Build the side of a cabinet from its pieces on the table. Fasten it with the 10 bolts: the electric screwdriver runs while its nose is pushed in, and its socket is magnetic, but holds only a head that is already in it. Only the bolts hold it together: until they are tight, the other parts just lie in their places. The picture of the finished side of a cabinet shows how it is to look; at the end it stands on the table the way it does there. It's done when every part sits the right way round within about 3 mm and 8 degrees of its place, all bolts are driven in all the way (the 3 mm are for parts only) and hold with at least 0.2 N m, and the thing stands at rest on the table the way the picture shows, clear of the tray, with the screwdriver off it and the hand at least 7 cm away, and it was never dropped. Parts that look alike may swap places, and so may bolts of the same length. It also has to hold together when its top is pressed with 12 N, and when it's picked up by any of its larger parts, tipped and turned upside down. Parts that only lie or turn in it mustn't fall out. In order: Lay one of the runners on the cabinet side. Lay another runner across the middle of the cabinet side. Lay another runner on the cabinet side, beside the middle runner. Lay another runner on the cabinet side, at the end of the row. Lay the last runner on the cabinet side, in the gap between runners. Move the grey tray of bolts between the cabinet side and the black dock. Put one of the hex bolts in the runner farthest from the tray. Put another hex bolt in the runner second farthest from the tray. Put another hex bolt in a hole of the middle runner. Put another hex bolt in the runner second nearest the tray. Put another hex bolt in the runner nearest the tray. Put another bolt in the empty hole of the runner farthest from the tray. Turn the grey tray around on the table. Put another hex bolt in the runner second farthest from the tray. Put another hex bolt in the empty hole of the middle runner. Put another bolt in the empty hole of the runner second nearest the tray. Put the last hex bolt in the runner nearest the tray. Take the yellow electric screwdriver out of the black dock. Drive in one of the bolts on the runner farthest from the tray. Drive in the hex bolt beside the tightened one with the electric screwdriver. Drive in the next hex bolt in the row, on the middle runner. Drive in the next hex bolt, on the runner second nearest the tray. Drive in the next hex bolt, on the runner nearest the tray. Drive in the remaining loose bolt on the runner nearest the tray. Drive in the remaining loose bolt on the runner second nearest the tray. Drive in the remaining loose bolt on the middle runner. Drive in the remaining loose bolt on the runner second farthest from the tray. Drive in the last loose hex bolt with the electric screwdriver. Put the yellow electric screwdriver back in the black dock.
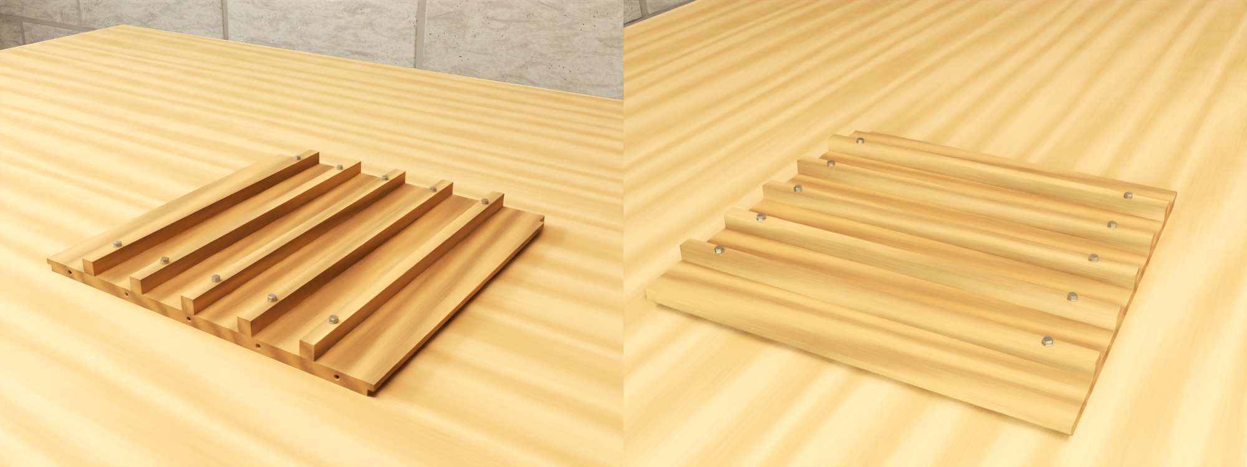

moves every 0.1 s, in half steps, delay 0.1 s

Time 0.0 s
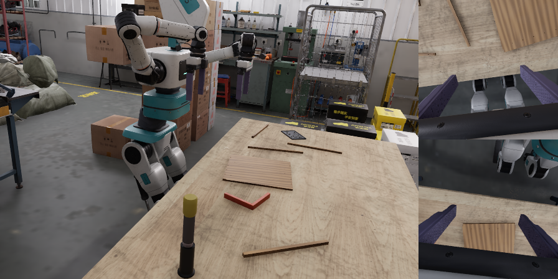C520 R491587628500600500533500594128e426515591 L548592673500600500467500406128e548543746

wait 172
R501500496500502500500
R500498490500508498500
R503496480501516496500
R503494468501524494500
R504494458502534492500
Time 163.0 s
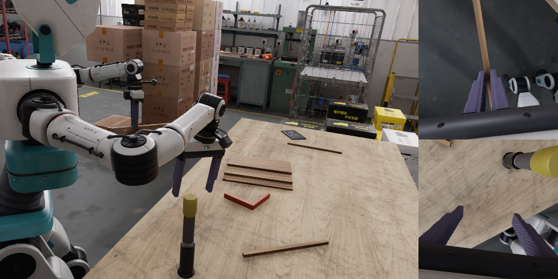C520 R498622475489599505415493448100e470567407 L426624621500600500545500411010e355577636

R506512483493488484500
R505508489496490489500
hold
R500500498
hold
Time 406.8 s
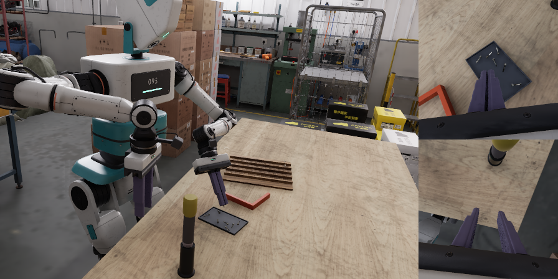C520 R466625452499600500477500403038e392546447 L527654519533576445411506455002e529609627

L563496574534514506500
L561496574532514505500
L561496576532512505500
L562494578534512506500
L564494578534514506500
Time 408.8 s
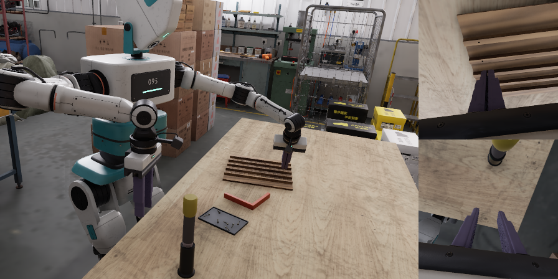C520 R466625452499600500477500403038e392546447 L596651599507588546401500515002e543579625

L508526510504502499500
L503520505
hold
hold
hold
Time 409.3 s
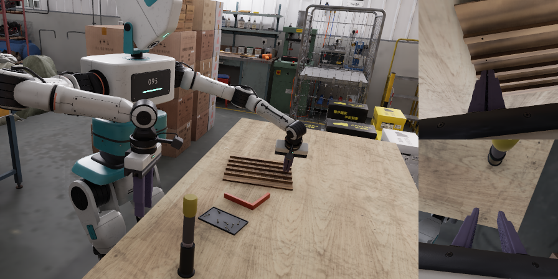C520 R466625452499600500477500403038e392546447 L598656602509586551402500517002e543582623

hold
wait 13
L501502506498502500500
L503504515
L504508519e501494515
L504510519
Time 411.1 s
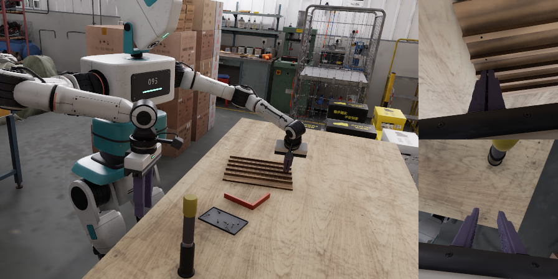C520 R466625452499600500477500403038e392546447 L598656604510586550402500518002e543582625

L503508513
L501508506
hold
L500502500
hold
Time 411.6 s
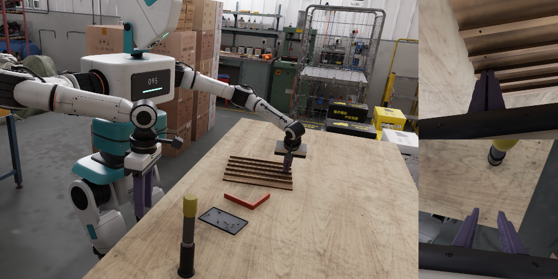C520 R466625452499600500477500403038e392546447 L599658607509586550402500518002e543582626

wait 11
L498502500
L499504498
L499504498
hold
hold
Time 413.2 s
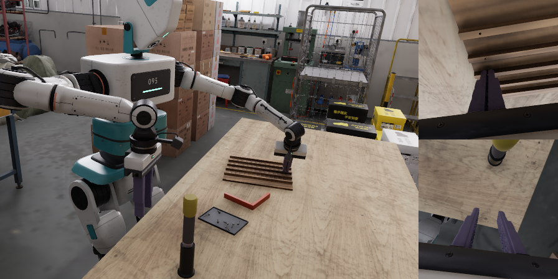C520 R466625452499600500477500403038e392546447 L599659606509586550402500518002e543582626

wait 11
L501500502
hold
hold
L500500502
hold
hold
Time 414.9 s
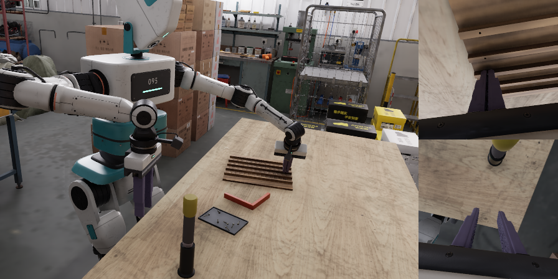C520 R466625452499600500477500403038e392546447 L599659607509586550402500518002e543582626

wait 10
L500502498
L500504498
L500506498
hold
L499502498
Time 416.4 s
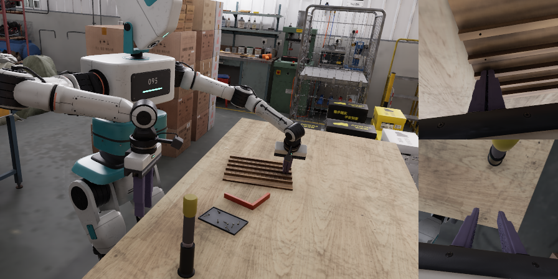C520 R466625452499600500477500403038e392546447 L599660607509586550402500518002e543582626

hold
hold
L500500500
hold
hold
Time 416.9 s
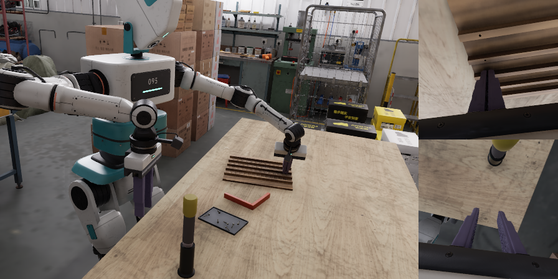C520 R466625452499600500477500403038e392546447 L599660606509586550402500518002e543582626

hold
hold
hold
hold
hold
hold
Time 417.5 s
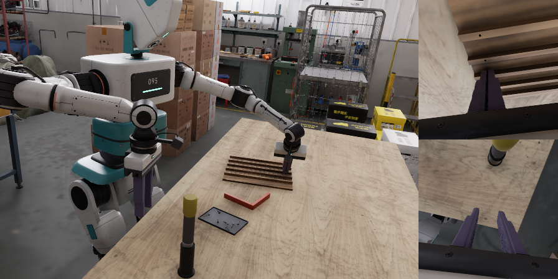C520 R466625452499600500477500403038e392546447 L599660606509586550402500518002e543582626

hold
hold
L500500500500500500514
L500500500500500500511
hold
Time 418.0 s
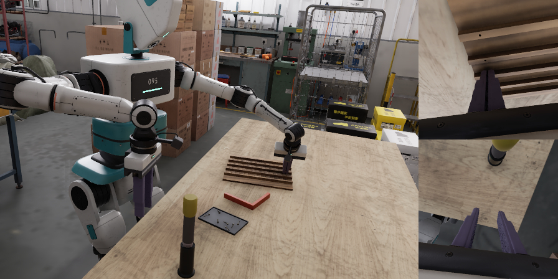C520 R466625452499600500477500403038e392546447 L599660606509586550402500518002e543582626

hold
hold
hold
hold
hold
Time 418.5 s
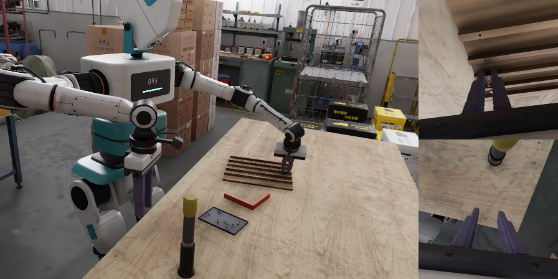C520 R466625452499600500477500403038e392546447 L599660606509586550402500518013e543582626

hold
hold
hold
hold
hold
hold
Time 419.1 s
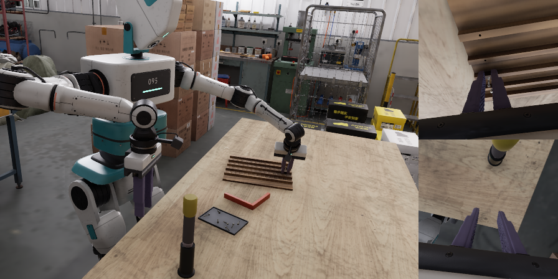C520 R466625452499600500477500403038e392546447 L599660606509586550402500518013e543582626

hold
hold
hold
hold
hold
hold
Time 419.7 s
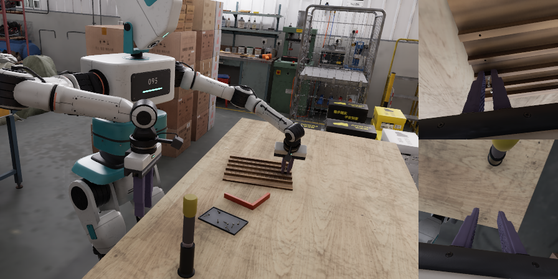C520 R466625452499600500477500403038e392546447 L599660606509586550402500518013e543582626

hold
hold
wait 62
L500500500498500500500
L500500500494500501500
L500498500489500502500
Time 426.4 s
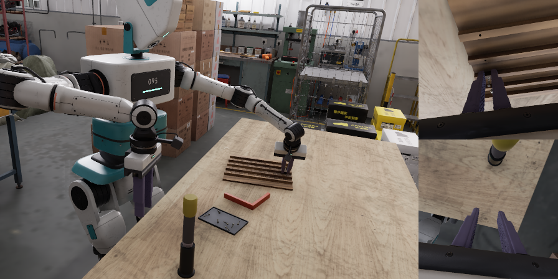C520 R466625452499600500477500403038e392546447 L599660606509587549402501518013e543582626

L501496502485500503500
L501498502483500504500
L500498502483500504500
L500498500483500504500
L500500500483500504500
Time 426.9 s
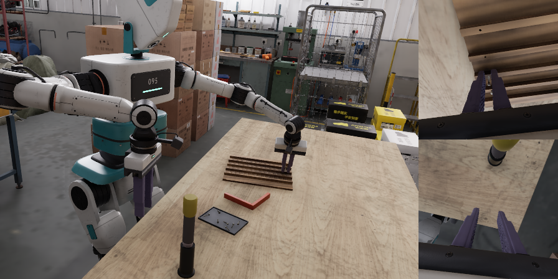C520 R466625452499600500477500403038e392546447 L599659607507593535402500518013e542581634

L502500500481500504500
L502498500481500504500
L500498500483500502500
L500500498485500503500
L500500500489500502500
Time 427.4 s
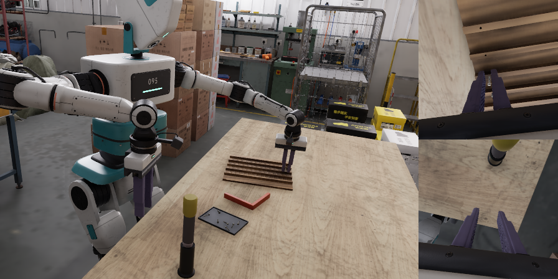C520 R466625452499600500477500403038e392546447 L599659607504598519402500518013e541580642

L500500500494500501500
hold
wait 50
L500500502
hold
hold
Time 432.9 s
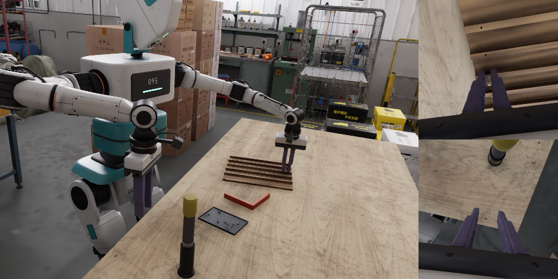C520 R466625452499600500477500403038e392546447 L599659607503599515402501518013e540580644

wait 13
L500500500500500502487
hold
hold
hold
hold
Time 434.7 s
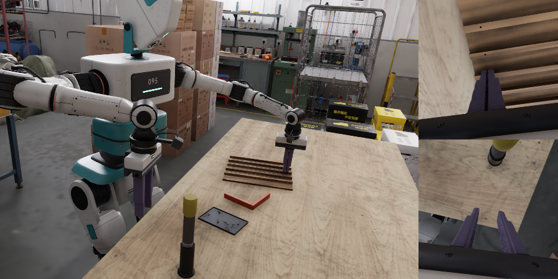C520 R466625452499600500477500403038e392546447 L599659607502599515402500518001e540580644

hold
hold
hold
hold
hold
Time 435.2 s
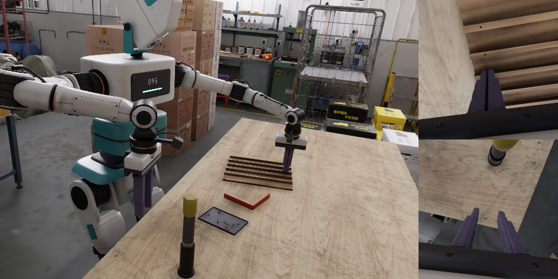C520 R466625452499600500477500403038e392546447 L599659607502599515402500518002e540580644

hold
hold
hold
hold
hold
hold
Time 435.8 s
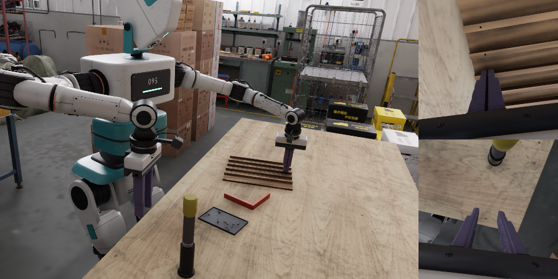C520 R466625452499600500477500403038e392546447 L599659607502599515402500518002e540580644

hold
hold
hold
hold
hold
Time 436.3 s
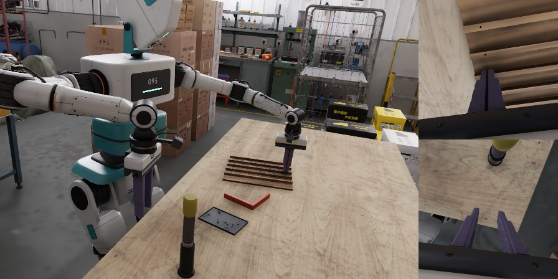C520 R466625452499600500477500403038e392546447 L599659607502599515402500518002e540580644

hold
hold
hold
hold
hold
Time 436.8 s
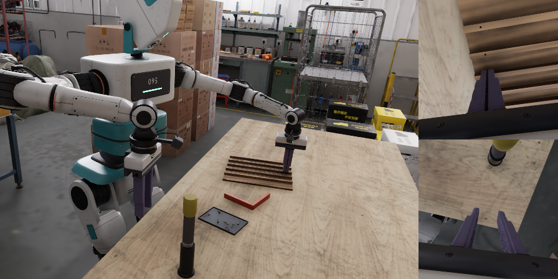C520 R466625452499600500477500403038e392546447 L599659607502599515402500518002e540580644

hold
hold
hold
hold
hold
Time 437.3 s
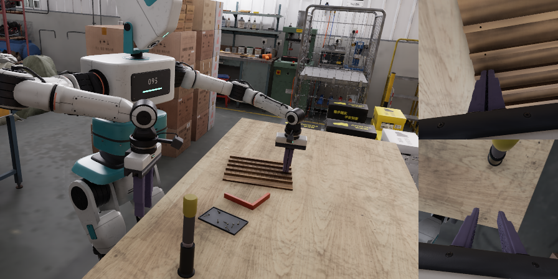C520 R466625452499600500477500403038e392546447 L599659607502599515402500518002e540580644

hold
hold
hold
hold
hold
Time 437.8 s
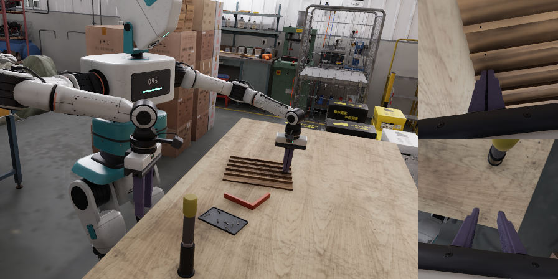C520 R466625452499600500477500403038e392546447 L599659607502599515402500518002e540580644

hold
hold
hold
hold
hold
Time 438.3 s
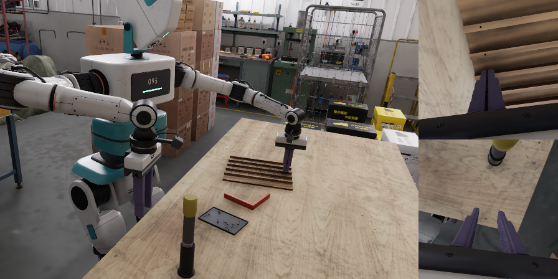C520 R466625452499600500477500403038e392546447 L599659607502599515402500518002e540580644

hold
hold
hold
hold
hold
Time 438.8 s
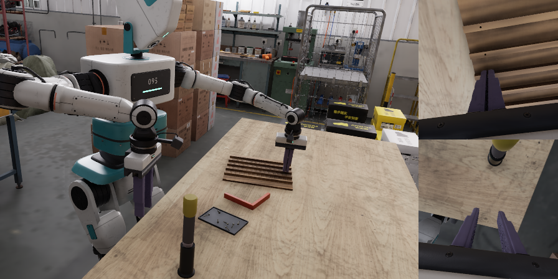C520 R466625452499600500477500403038e392546447 L599659607502599515402500518002e540580644

hold
hold
hold
hold
hold
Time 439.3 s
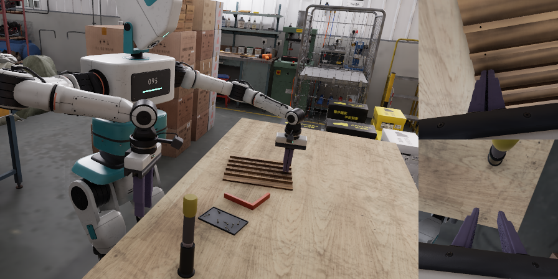C520 R466625452499600500477500403038e392546447 L599659607502599515402500518002e540580644

hold
hold
hold
hold
hold
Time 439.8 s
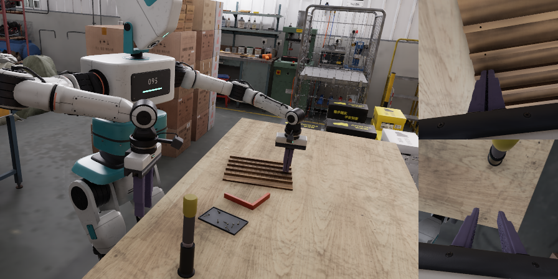C520 R466625452499600500477500403038e392546447 L599659607502599515402500518002e540580644

hold
hold
L500502500502500499500
L500502500509500498500
L500502500515500495500
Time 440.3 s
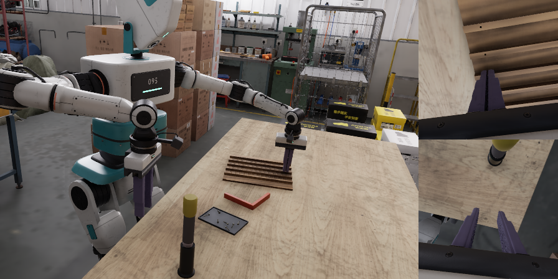C520 R466625452499600500477500403038e392546447 L599659607503599516402500518002e540580644

L500502500517500496500
L500502500517500496500
L500502500517500496500
L498502500517500496500
L499502498517500498500
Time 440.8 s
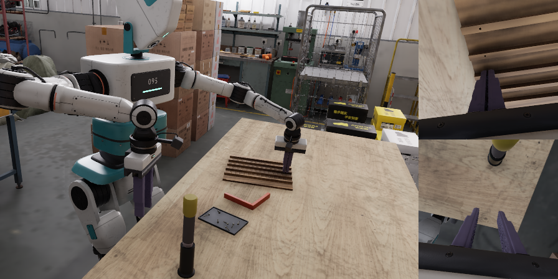C520 R466625452499600500477500403038e392546447 L599659607506595531402501518002e542581637

L500500500517500498500
L500502500517500498500
L500502500515500497500
L500502498511500496500
L500500500509500498500
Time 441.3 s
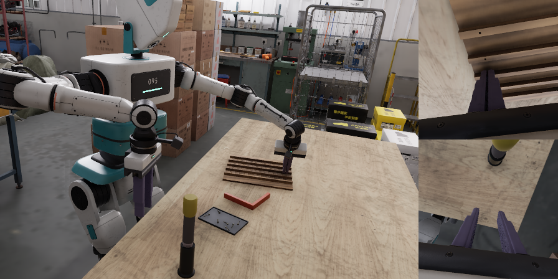C520 R466625452499600500477500403038e392546447 L599660607508589544402500518002e542582629

hold
hold
hold
hold
hold
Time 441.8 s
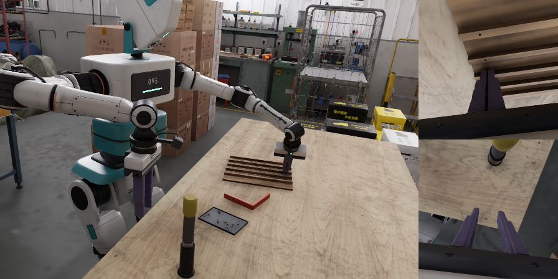C520 R466625452499600500477500403038e392546447 L599660606509587549402500518002e542583627

hold
hold
hold
hold
hold
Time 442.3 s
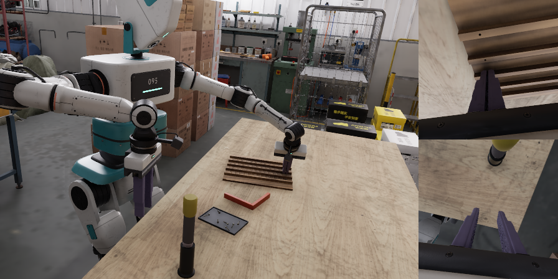C520 R466625452499600500477500403038e392546447 L599660606509587548402500518002e542583627

hold
hold
hold
hold
hold
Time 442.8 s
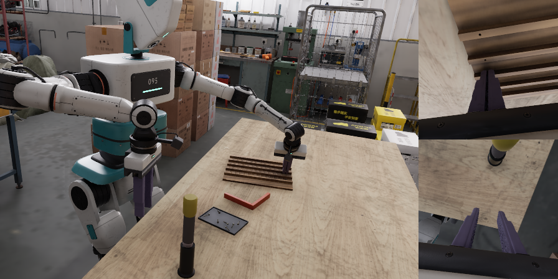C520 R466625452499600500477500403038e392546447 L599660606509587548402500518002e542583627

hold
hold
hold
hold
hold
